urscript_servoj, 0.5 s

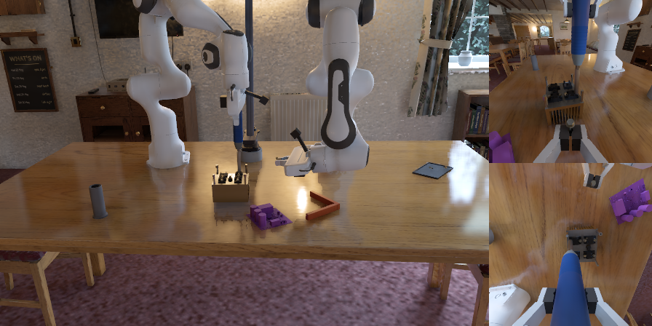R joints 21 -11 29 141 7 49 -45, 355 -5 263, 0 0 -100, 100 0 0, 32. L joints 11 22 -7 146 84 86 12, 398 138 129, -17 -98 -13, -98 17 0, 3. Camera 1678 177 585, -93 -12 -34, -11 99 -4
servoj([0.3628, -0.1916, 0.5120, 2.4536, 0.1201, 0.8526, -0.7840]) # right
rq_move(152) # right
servoj([0.1945, 0.3757, -0.1137, 2.5533, 1.4671, 1.5053, 0.2130]) # left
rq_move(246) # left

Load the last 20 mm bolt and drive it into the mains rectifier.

servoj([0.3677, -0.2203, 0.5033, 2.4396, 0.1356, 0.8916, -0.7967]) # right
rq_move(255) # right
rq_move(255) # left
